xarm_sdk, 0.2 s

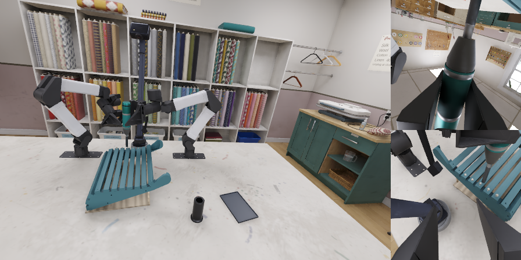R 40 -72 196, 49 62 -62, 83 -55 10, 62. L 164 -43 238, 64 -76 -8, 76 64 -4, 37. Camera 990 135 556, -91 18 -37, 15 98 11
right.set_servo_cartesian([40.1, -71.6, 195.7, 170.7, -51.4, 63.5])
right.set_gripper_position(704)
left.set_servo_cartesian([164.5, -42.6, 238.0, -153.6, 84.8, 156.4])
left.set_gripper_position(423)

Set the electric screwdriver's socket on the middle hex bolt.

right.set_servo_cartesian([40.3, -71.4, 195.9, 170.7, -51.3, 63.4])
left.set_servo_cartesian([164.5, -42.5, 238.0, -153.0, 84.8, 157.0])
left.set_gripper_position(309)
